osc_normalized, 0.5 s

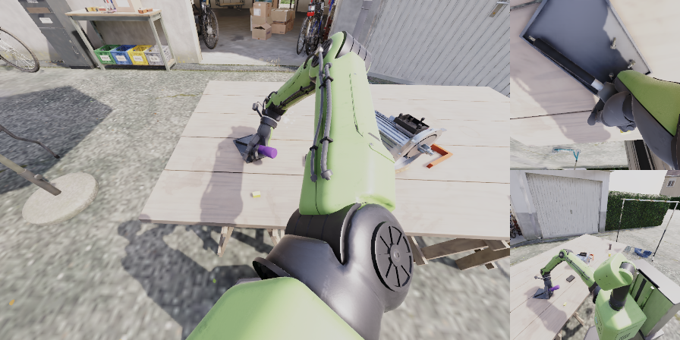R 429 -356 46, 6 99 -9, -26 -8 -96, 0, tips 10 57 120, 19 43 118, 6 46 74, -10 36 64. Base. Head -48 50. Camera 103 -58 487, 43 -48 -77, -74 -67 0

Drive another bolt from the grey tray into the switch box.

[-0.053, -0.001, 0.074, 0.120, -0.016, -0.040, 1.00, 0.000, 0.000, 0.000, 0.000, 0.000, 0.000, 0.000, 0.000, 0.000, 0.000, 0.000, 0.000, 0.000, 0.000, 0.000, 0.000, 0.000]
